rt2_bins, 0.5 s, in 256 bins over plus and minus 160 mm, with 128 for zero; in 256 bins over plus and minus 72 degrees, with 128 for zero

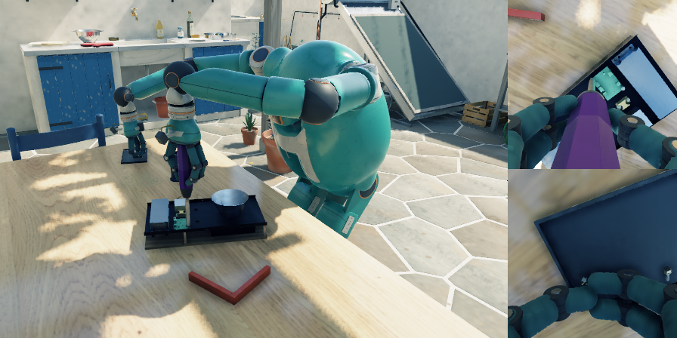R 516 -424 15, -11 10 -99, -57 -82 -2, 0, tips 0 -5 128, 12 5 130, -12 5 130. L 570 189 187, 1 2 -100, 44 -90 -1, 22, tips 0 19 145, 12 -21 146, -12 -19 146. Base. Camera 892 1031 590, -48 -78 -39, -86 52 1

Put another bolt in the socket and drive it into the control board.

0 128 128 128 128 128 128 255 128 128 128 128 128 128 128 128 128 128 128 128 128 128 128 241 128 129 128 128 128 128 128 128 128 128 128 128
